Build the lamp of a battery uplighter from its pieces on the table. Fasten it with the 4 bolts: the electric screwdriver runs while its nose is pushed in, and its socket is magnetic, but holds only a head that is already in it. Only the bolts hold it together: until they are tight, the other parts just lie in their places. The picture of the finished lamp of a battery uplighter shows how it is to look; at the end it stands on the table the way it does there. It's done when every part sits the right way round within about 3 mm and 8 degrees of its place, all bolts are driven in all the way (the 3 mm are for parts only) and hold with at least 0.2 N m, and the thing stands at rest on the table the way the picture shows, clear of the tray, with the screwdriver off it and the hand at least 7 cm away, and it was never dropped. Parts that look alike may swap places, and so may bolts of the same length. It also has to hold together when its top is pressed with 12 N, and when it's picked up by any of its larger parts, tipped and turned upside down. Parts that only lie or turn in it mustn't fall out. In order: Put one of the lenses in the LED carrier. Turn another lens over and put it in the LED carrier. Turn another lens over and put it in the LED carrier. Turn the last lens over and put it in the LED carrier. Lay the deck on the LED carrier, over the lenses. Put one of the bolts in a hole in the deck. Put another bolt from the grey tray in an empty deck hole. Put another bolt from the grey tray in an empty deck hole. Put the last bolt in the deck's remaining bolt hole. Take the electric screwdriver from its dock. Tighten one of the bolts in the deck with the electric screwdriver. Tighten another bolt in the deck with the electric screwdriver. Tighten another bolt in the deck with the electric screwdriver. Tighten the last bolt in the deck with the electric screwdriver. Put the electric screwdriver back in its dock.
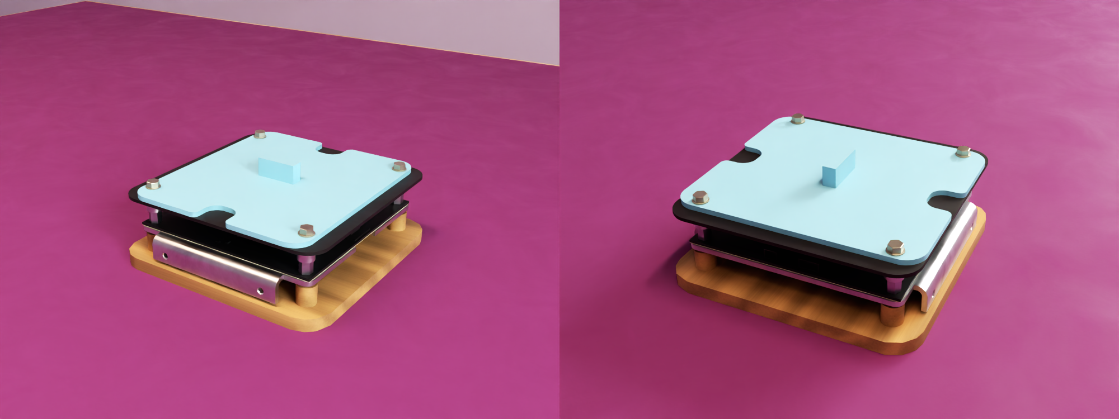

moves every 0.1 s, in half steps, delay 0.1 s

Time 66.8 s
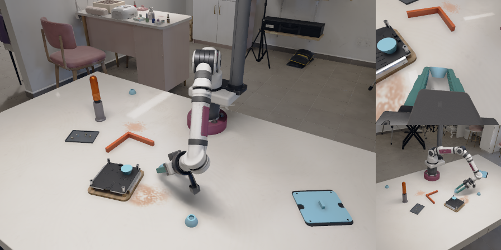C532 R477668442459565564584500554037

R500506500500500498500
hold
hold
hold
hold
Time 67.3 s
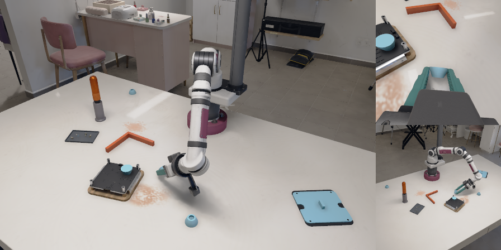C532 R477669442459565564584500554037

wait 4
R500502500
R502504500
R500506500
R500506500
hold
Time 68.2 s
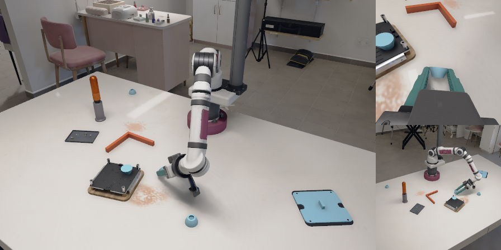C532 R477670442459565564584500554037

hold
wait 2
R500500500500500500515
R500500500500500500511
hold
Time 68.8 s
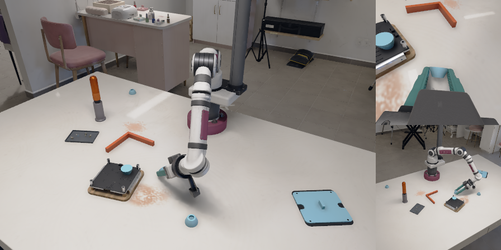C532 R477670442459565564584500554042

hold
hold
hold
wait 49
R500500500496500499506
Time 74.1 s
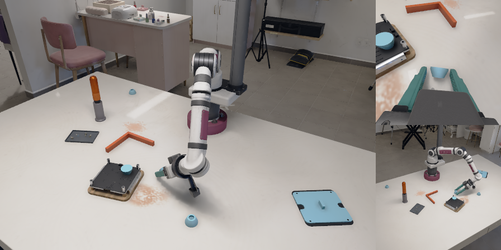C532 R477670442459565564584500554048

R502494500486500492500
R502490498479500487500
R501492496472500483500
R501494496470502481500
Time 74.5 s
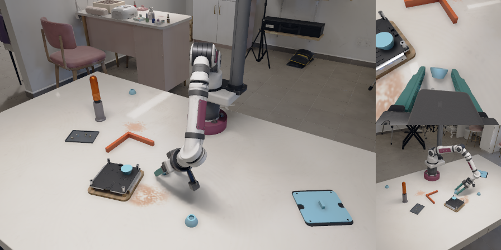C532 R477669442465577553584500554054

R502494498468502481500
R502494500468500479500
R502496500468500479500
R500496498468502481500
